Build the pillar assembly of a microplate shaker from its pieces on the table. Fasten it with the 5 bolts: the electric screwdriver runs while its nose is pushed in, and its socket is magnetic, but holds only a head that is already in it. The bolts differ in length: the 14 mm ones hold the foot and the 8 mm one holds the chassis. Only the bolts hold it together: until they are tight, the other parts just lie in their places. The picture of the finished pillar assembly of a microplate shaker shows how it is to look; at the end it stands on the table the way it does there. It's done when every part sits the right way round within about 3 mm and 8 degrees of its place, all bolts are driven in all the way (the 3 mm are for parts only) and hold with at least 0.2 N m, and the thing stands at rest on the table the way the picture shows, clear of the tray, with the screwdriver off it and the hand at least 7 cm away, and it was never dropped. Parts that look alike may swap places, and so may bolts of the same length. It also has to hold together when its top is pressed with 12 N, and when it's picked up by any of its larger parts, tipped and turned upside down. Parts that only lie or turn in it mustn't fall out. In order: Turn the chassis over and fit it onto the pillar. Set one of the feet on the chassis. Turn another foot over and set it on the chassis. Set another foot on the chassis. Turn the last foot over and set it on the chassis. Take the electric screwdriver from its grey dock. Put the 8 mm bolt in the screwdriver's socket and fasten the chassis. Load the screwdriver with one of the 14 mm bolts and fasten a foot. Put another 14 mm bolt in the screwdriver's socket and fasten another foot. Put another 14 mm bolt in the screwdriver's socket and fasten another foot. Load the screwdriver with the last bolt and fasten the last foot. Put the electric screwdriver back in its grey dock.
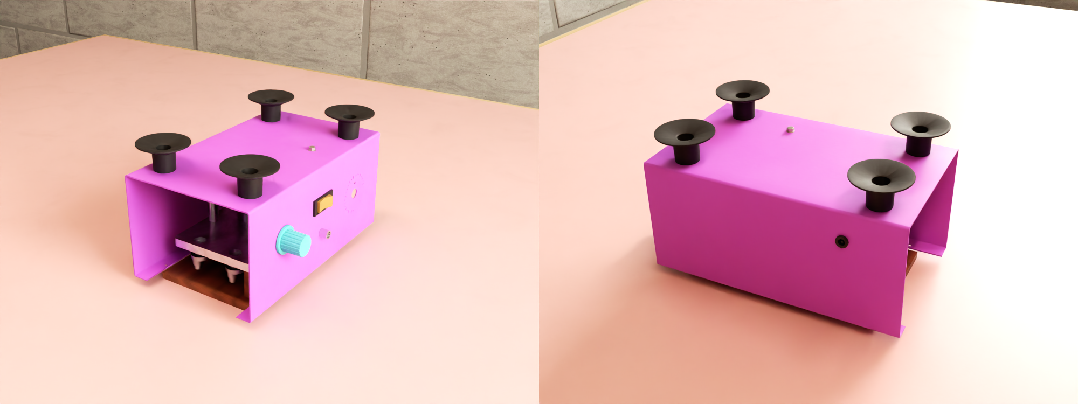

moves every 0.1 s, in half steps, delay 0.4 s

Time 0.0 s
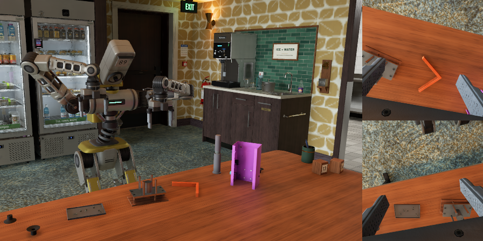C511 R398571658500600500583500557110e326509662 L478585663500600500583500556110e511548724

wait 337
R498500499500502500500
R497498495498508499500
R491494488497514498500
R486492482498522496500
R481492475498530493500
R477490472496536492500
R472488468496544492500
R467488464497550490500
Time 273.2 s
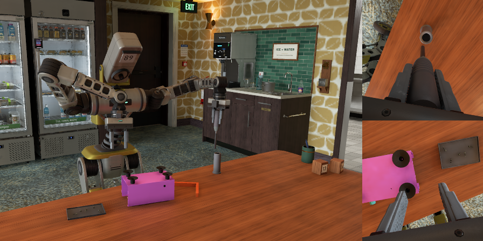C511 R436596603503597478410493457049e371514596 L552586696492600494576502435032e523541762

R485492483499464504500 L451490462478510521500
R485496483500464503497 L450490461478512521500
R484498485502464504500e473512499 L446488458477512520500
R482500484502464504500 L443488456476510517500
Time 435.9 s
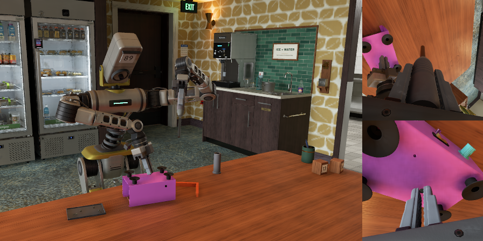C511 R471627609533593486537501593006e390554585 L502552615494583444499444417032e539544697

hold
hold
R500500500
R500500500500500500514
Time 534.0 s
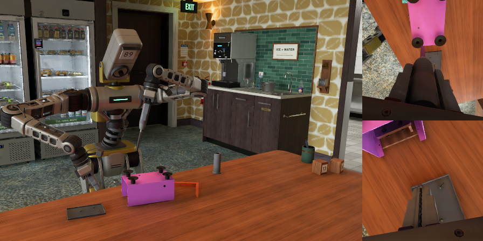C511 R420634585544588515525503403002e330561597 L462567617478597486507487401032e526537670

R561464542509490466500
R559462541509492466500
R554462542510492465500
R550466539509490466500
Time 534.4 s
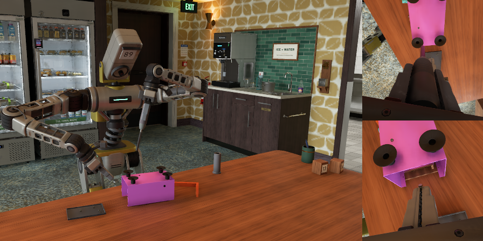C511 R432626595564573524533502406002e330564597 L462567617478597486507487401032e526537670

R549468535508490471500
R539474528507494478500
R527484521505496484500
R513492513502498491500
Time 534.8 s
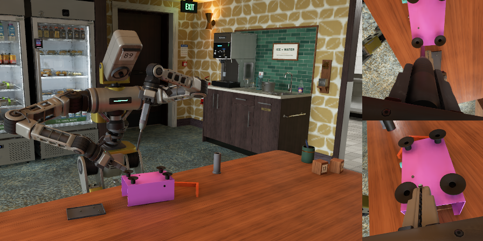C511 R443619602576556532539500408002e333568595 L462567617478597486507487401032e525537670

hold
R500498500
hold
hold
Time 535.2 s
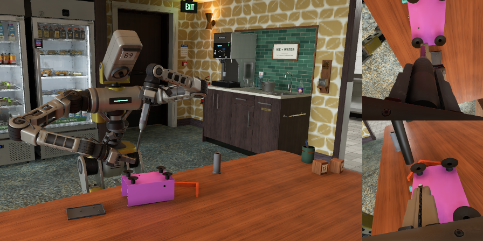C511 R453612610584537540544496410002e337575595 L462567617478597486507487401032e525537670

hold
hold
hold
hold
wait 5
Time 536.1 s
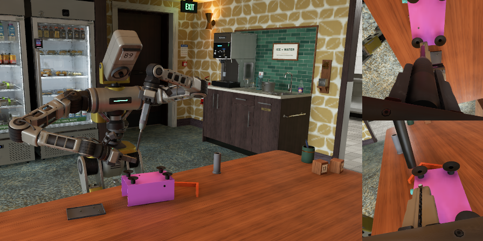C511 R454612610584536540544496410002e337575595 L462567617478597486507487401032e525537670

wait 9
L501502498
L502508497
L502516497
L498522496
L495522496
L497518498
L497512498
L498508499
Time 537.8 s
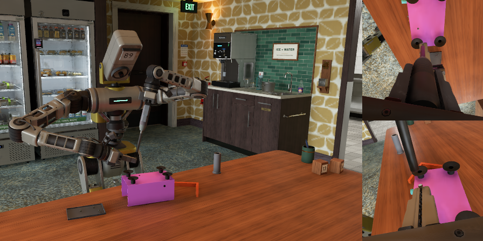C511 R454612610584536540544496410002e337575595 L462569617478597486507487401032e526538670

L500506500
L502508501
hold
L500502497
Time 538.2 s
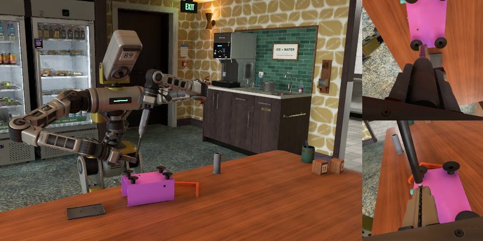C511 R454612610584536540544496410002e337575595 L461574616478597486507487401032e526540669

L498500496500500500500
L497498498
L496498502
L495500503
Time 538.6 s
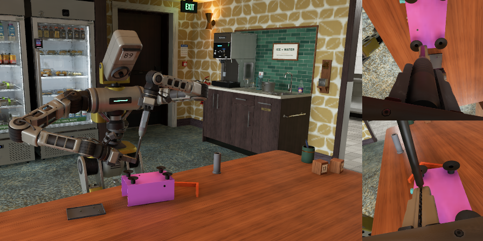C511 R454612610584536540544496410002e337575595 L461575616478596486507487401032e526541669

R500498500501500498500 L498500503
L498500503
L500500503
L503502502
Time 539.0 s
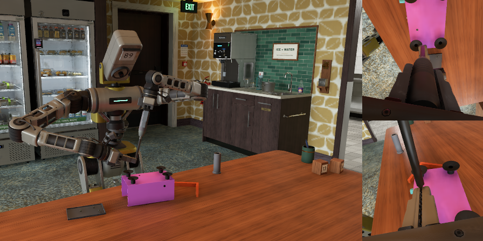C511 R454612610584536540544496410002e337575595 L461575615478597486507487401032e525541669

L504502501
L503502500
L500502497
L496506499
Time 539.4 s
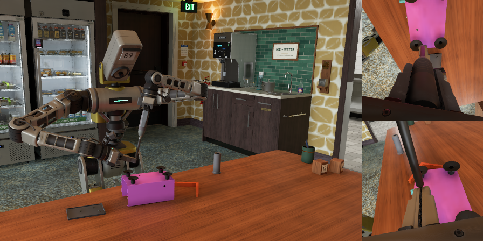C511 R454612610584536540544496410002e337575595 L461575616479597485508486401032e526541669

L494508498
L494512498
R502496501 L496512499
hold
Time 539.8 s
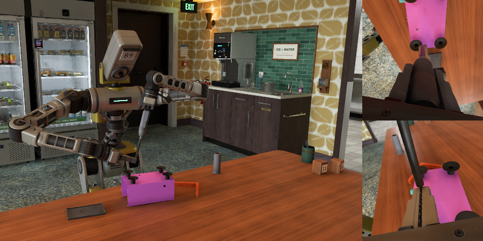C511 R454612610584536540544496410002e337575595 L461575616478596485508487401032e526541669

L498506499
hold
L498502499
L499494502
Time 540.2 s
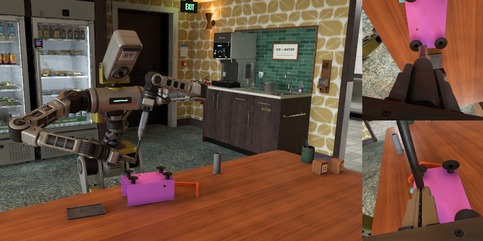C511 R453613610584536540544496410002e337575595 L461576615478597486508487401032e526542669

L500494503
hold
L500500500
hold
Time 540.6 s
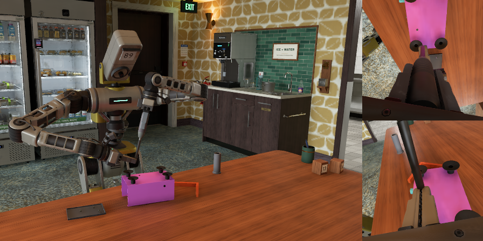C511 R454612610584536540544496410002e337575595 L461576615478597486508487401032e526542668

hold
hold
hold
hold
